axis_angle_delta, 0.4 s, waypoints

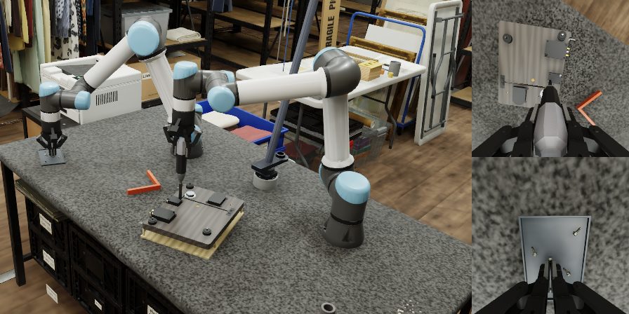R 553 -716 28, 0 -3 -100, 93 -37 2, 2. L 429 -45 268, 1 1 -100, 50 -87 -1, 32. Camera 1482 1122 1032, -67 -59 -44, -69 72 9

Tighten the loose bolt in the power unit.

right position: 0.0 0.0 -0.2; rotation: -0.06 1.00 -0.01 0.2; gripper: 0.0
left position: 3.2 -2.1 0.4; rotation: -0.70 -0.71 0.02 0.7; gripper: 2.2
